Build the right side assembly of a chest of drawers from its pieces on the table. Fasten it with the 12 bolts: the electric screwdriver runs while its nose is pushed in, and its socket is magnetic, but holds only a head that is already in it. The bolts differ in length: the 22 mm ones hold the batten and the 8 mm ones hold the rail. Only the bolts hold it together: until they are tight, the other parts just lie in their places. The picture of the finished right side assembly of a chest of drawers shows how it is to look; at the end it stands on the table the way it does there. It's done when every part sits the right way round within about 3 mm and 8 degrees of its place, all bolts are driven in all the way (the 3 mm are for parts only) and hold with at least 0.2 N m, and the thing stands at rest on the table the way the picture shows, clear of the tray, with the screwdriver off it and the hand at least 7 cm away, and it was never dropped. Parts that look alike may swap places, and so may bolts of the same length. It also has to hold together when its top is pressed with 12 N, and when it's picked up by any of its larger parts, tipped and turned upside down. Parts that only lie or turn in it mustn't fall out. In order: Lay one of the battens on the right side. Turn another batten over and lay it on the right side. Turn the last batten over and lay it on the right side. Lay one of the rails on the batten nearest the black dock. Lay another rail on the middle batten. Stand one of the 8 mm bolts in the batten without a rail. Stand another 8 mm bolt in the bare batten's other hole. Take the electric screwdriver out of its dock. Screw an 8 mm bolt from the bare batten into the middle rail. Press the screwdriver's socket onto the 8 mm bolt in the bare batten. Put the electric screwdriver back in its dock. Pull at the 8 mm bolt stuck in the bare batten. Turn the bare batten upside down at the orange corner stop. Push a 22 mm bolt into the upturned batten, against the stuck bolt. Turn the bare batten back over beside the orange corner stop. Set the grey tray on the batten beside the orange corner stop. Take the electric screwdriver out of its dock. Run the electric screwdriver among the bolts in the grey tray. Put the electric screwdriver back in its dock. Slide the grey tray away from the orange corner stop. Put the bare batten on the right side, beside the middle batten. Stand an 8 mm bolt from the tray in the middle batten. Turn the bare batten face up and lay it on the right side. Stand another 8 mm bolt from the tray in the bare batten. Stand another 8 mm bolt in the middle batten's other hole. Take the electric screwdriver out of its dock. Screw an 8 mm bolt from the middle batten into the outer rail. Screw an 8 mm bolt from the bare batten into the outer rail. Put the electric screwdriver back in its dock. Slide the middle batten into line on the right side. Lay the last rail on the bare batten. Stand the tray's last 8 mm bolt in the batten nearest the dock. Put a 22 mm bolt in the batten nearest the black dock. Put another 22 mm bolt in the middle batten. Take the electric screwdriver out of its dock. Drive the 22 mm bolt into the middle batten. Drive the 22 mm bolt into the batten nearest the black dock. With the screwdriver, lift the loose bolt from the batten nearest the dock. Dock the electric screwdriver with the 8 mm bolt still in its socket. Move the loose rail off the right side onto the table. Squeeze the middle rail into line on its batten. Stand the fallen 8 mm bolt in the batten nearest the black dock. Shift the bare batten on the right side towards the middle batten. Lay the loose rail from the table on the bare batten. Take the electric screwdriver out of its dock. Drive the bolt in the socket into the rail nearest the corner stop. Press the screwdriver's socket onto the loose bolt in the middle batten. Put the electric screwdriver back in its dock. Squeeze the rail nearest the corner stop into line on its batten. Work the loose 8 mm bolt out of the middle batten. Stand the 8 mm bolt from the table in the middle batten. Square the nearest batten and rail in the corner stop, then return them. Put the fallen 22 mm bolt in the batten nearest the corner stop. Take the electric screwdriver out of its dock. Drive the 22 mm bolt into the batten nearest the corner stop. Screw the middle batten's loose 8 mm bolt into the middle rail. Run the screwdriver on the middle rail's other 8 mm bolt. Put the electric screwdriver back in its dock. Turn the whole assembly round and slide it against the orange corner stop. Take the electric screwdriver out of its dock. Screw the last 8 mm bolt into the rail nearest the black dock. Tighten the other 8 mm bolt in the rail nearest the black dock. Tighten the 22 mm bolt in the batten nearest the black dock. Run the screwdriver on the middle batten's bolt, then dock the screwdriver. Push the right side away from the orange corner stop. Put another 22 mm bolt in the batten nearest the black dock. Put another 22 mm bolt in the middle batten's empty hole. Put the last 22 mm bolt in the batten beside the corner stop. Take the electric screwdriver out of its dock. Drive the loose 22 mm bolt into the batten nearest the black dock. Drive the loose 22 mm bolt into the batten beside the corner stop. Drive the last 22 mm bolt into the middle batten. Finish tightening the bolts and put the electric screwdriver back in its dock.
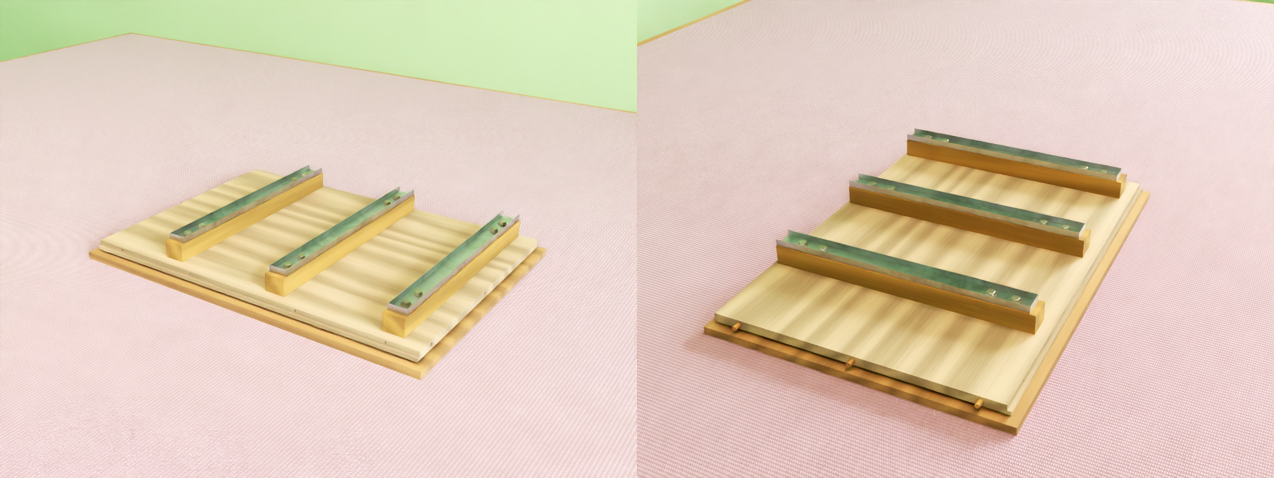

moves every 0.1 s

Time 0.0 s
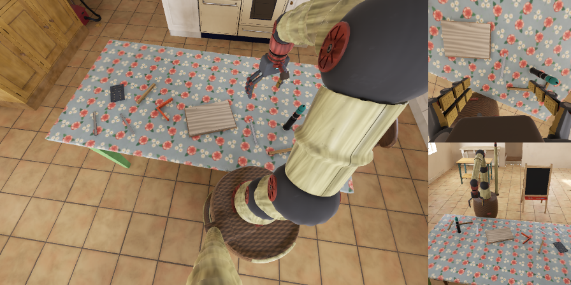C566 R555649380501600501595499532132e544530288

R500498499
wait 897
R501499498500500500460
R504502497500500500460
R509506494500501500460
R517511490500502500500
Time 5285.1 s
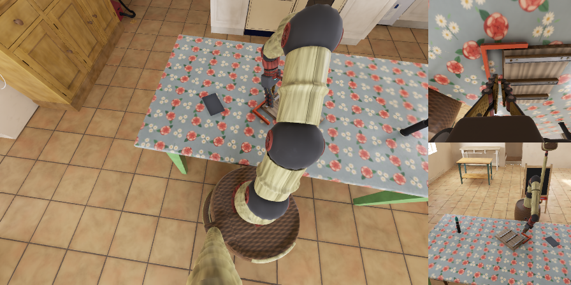C566 R579690394525592470575501567006e551558335

R507499514525501522500
R507500513523500521500
R506503511520500519500
R505507510516500515500
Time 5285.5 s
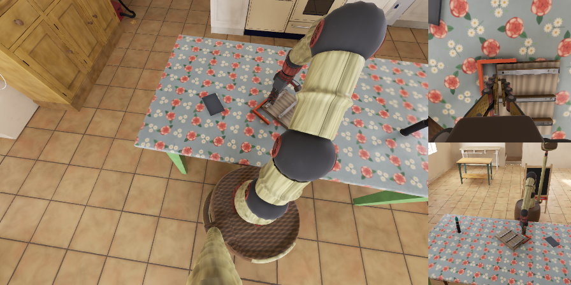C566 R582690400495600502574502567006e561551325

R504511506512500510500
R501512502507500506500
R499511500
R498509499501500501500
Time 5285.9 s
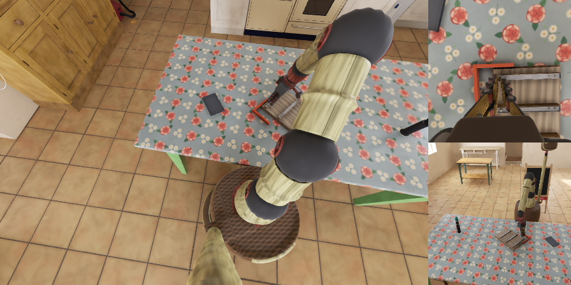C566 R583695402485598513574502567006e565553324

R498506498
R499503498
R500501499
hold
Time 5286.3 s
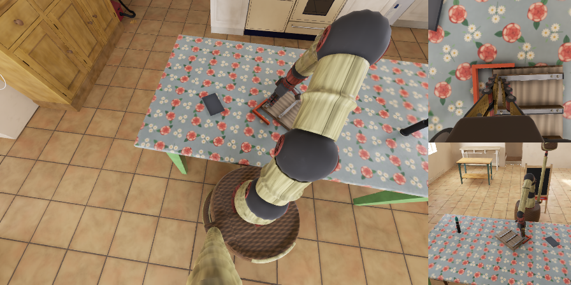C566 R583698402485598513574502567006e566555325

hold
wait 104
R500500499
R500501499
R500502498
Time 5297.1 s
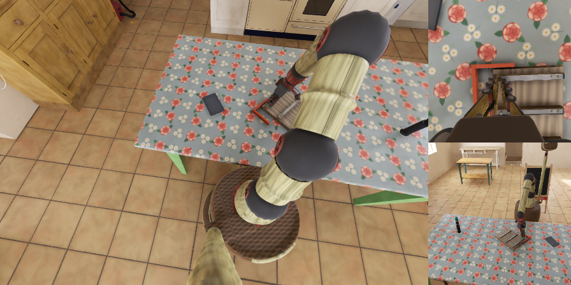C566 R583699402485598513574502567006e566555326

R500502498
R500502498
R499501499
R499501499
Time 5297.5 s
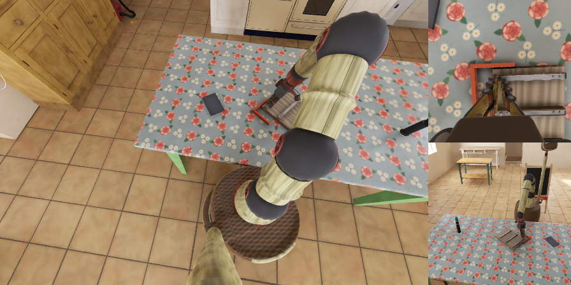C566 R583700402485598513574502567006e567556326

R499501498
R499501498
R499500498
R499500498
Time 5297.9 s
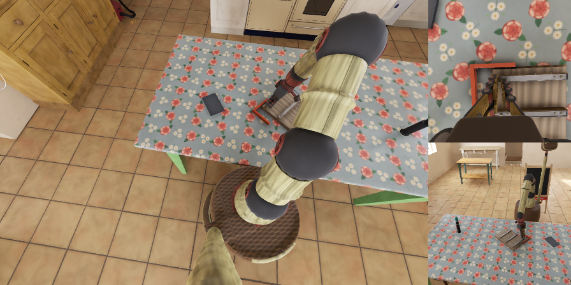C566 R583701402485598514574502567006e567556326

hold
hold
hold
hold
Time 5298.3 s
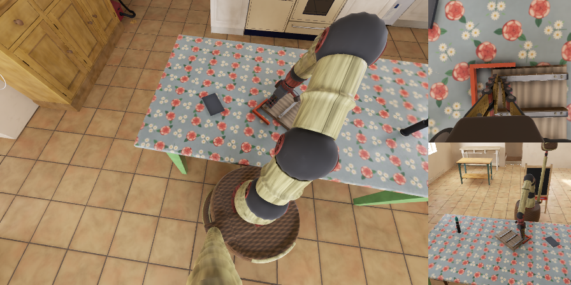C566 R583701402485598514574502567006e567556326

hold
hold
hold
hold
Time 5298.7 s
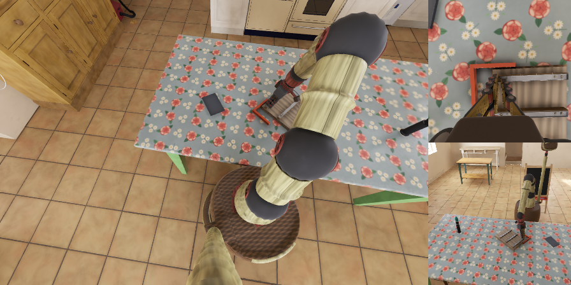C566 R583701402485598514574502567006e567556326

hold
hold
hold
hold
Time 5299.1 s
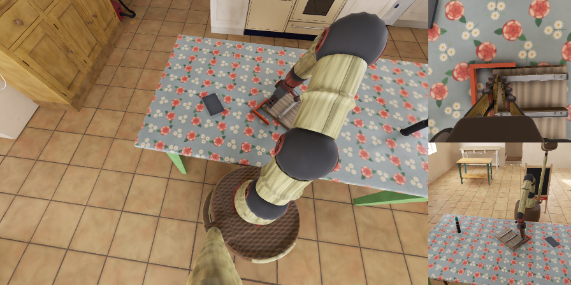C566 R583701402485598514574502567006e567556326

hold
hold
hold
hold
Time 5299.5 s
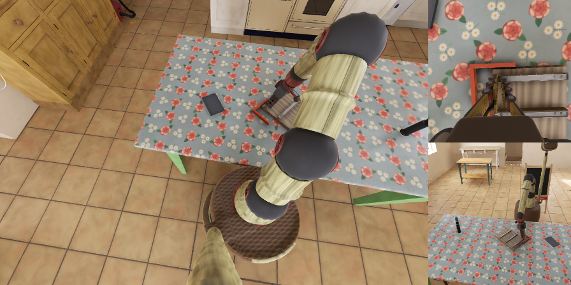C566 R583701402485598514574502567006e567556326

hold
hold
hold
hold
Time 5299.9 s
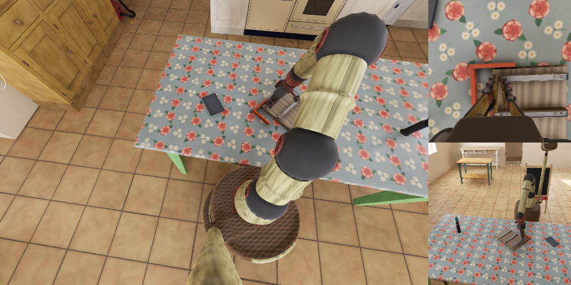C566 R583701402485598514574502567006e567556326

hold
hold
hold
hold
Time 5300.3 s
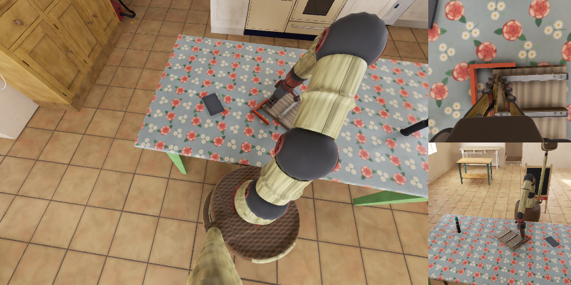C566 R583701402485598514574502567006e567556326

R500499499500500500514
R500499499500500500505
hold
hold
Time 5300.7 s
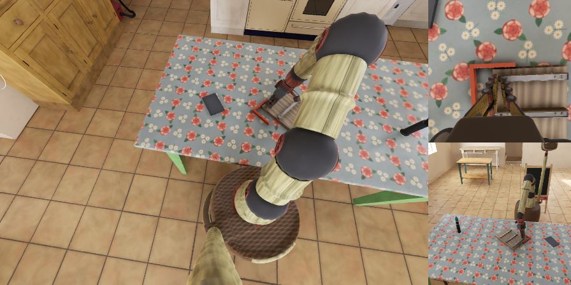C566 R583702402485598514574502567007e567557327

hold
hold
hold
hold
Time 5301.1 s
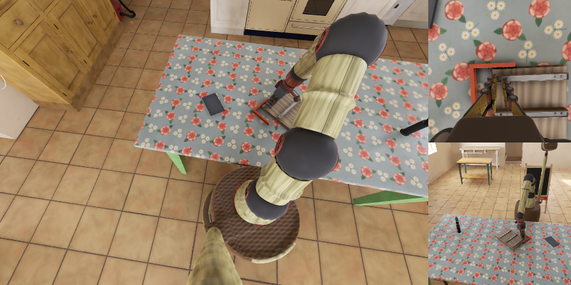C566 R583702402485598514574502567011e567557327

hold
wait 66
R499496498
R499495498
R500492499
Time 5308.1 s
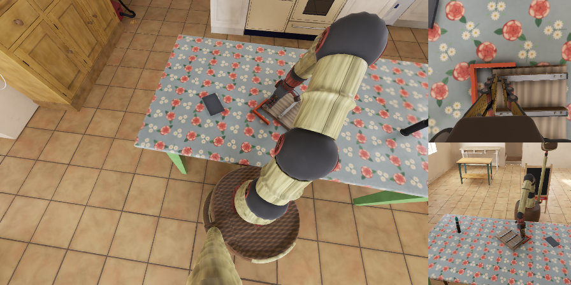C566 R583701402485598514574502567011e567556326

R500489500
R500485499
R500482498
R500480499
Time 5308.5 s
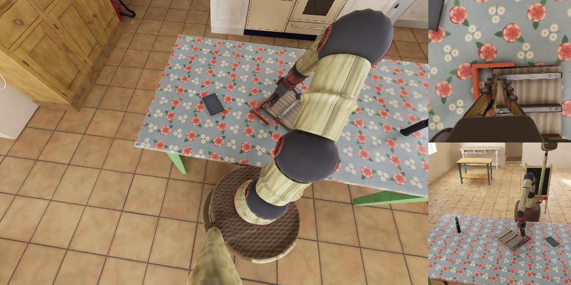C566 R583696402485598514574502567011e566553324

R500480500
R499484499
R499489499
R499493499
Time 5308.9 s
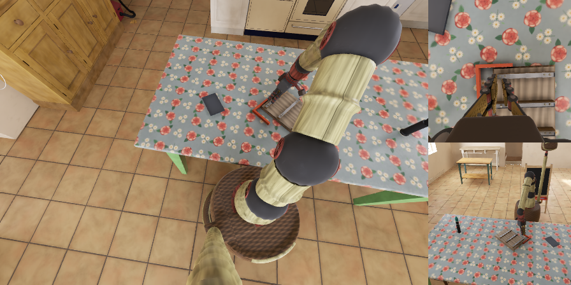C566 R583689402485598514574502567011e565551321

hold
hold
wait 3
R499495499
R499491499
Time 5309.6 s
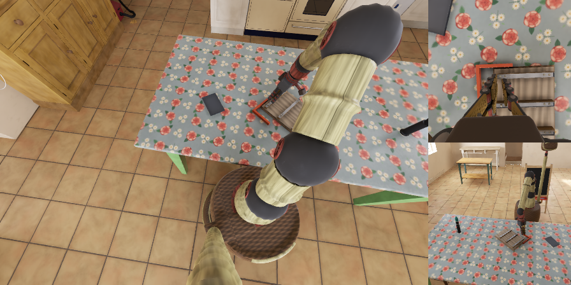C566 R583689402485598514574502567011e564550321

R500485499
R500482499
R500481498
R499483498
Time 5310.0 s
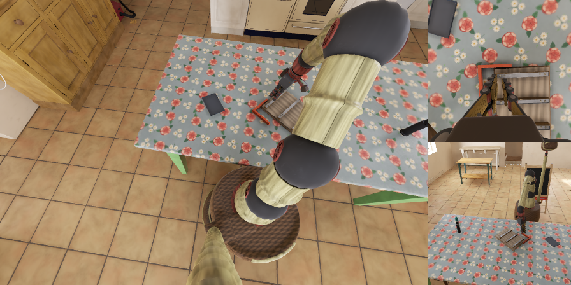C566 R583682402485598514574502567011e563547318

R499487499
R499492499
hold
hold
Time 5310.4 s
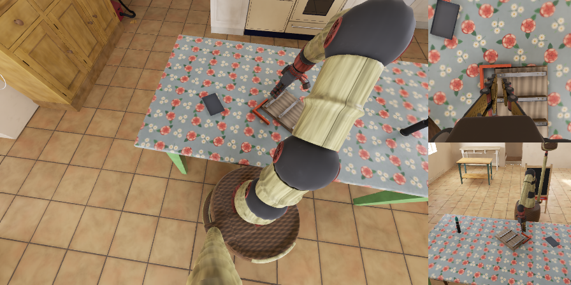C566 R583679402485598514574502567011e563546316

hold
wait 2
B498497500
B495491500
B492485500
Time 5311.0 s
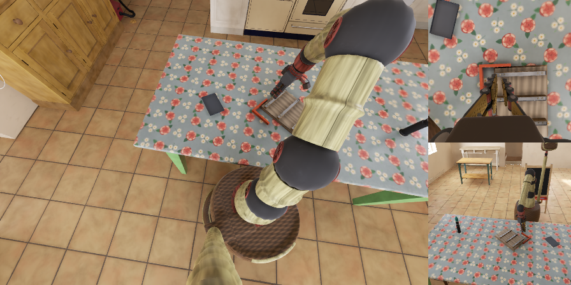C566 R584679402485598514574502567011e564546316

B488478500
B485472500
B482466500
B479462500
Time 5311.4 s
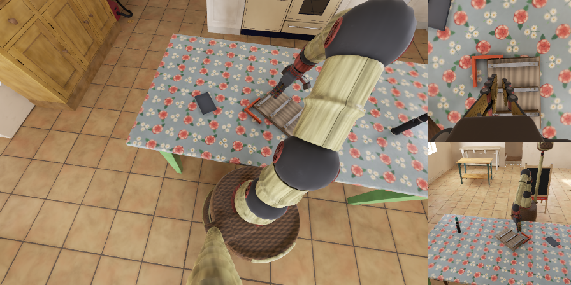C566 R584679402485598514574502567011e564546316

B477458500
B475454500
B474452500
B473451500
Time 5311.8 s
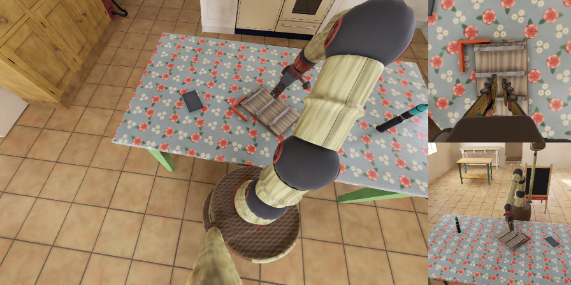C566 R583679402485598514574502567011e566546316

B473450500
B474451500
B475453500
B476456500
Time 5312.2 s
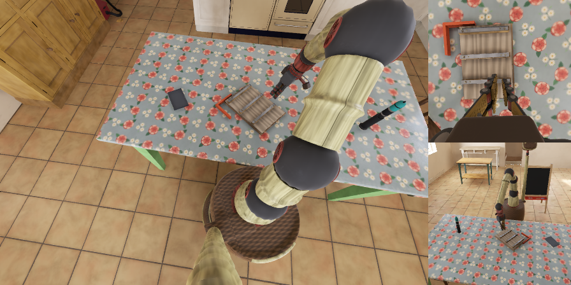C566 R583679402485598514574502567011e565546316

B478459500
B480464500
B483469500
B486475500
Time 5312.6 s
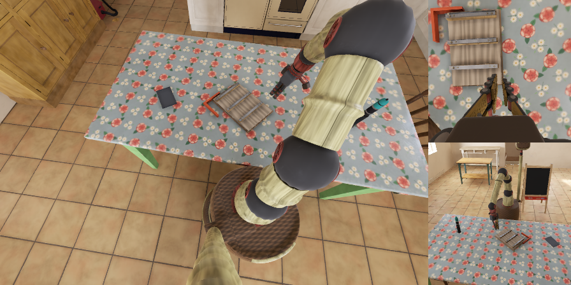C566 R582679402485598514574502567011e562546316

B490481500
B494488500
B497494500
hold
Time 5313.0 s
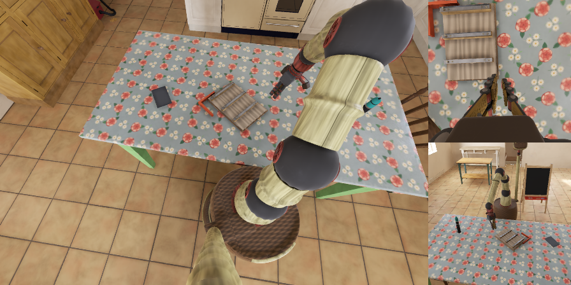C566 R582679402485598514574502567011e562546316

hold
hold
hold
hold
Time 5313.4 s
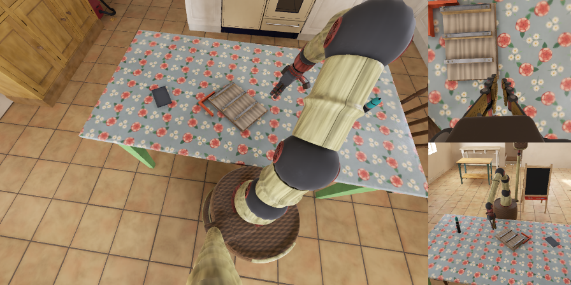C566 R583679402485598514574502567011e563546316

hold
hold
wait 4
R499495499
R500492499
